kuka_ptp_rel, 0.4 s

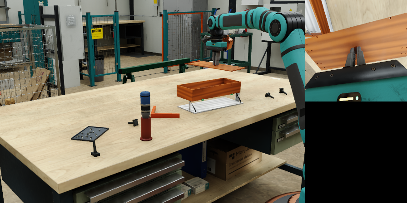R joints 14 24 71 0 85 70, 872 -200 173, 0 0 -100, 99 12 0, 7. Camera -587 1229 505, 80 -54 -26, -57 -82 -2

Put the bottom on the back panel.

PTP_REL {A1 -3.51, A2 -4.64, A3 5.97, A4 0.13, A5 -1.55, A6 -20.19}
GRIP(0.0)
